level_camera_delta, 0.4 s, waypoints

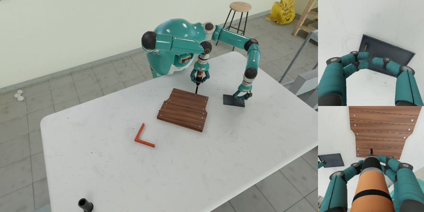R 242 841 912, 0 100 0, -97 0 24, 25, tips 0 -22 145, 12 22 146, -12 19 146. L 564 1029 917, 3 100 -3, -100 3 -9, 4, tips 0 11 129, 12 -10 130, -12 -10 131. Base. Camera 1065, -1 77 64, 100 1 0

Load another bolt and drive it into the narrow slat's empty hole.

R500499500500500500485t500516493i500484494m500491497 L517531495504497492500t500500500i500500500m500500500
